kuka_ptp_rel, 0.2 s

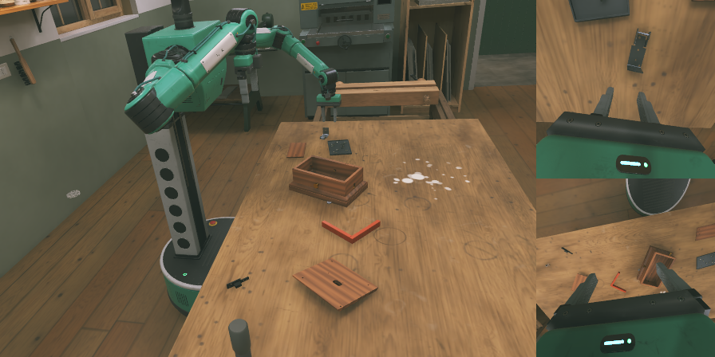R joints 81 75 -50 129 109 -115 57, 388 -366 432, 0 0 -100, 0 100 0, 110. L joints 77 56 -104 96 -101 66 -54, 566 349 66, 1 0 -100, -99 13 0, 44. Torso joints 684. Base. Camera 733 -1562 801, -23 85 -48, 97 20 -10

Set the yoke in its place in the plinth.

R: PTP_REL {A1 -0.17, A2 0.06, A3 -0.08, A4 0.10, A5 -0.17, A6 0.19, A7 -0.04}
L: PTP_REL {A1 -0.13, A2 -1.39, A3 -0.21, A4 2.81, A5 -1.56, A6 0.56, A7 3.46}
SET_torso({t1 1.5})
